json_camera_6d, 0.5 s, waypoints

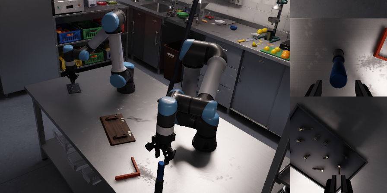R -579 -126 2337, -1 83 56, -87 -28 41, 7. L 76 273 1308, -5 86 50, -62 -42 67, 52. Camera 1892, 5 -87 -50
{"right": {"position": [-0.579, -0.126, 2.337], "rotation": [-0.500, 0.482, -0.720, -0.866, -0.284, 0.411], "gripper": 0.007}, "left": {"position": [0.076, 0.273, 1.308], "rotation": [-0.786, 0.274, -0.554, -0.616, -0.422, 0.665], "gripper": 0.052}}

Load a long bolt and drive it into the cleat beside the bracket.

{"right": {"position": [-0.579, -0.126, 2.337], "rotation": [-0.500, 0.482, -0.720, -0.866, -0.284, 0.411], "gripper": 0.008}, "left": {"position": [0.073, 0.324, 1.338], "rotation": [-0.786, 0.274, -0.554, -0.616, -0.423, 0.665], "gripper": 0.052}}
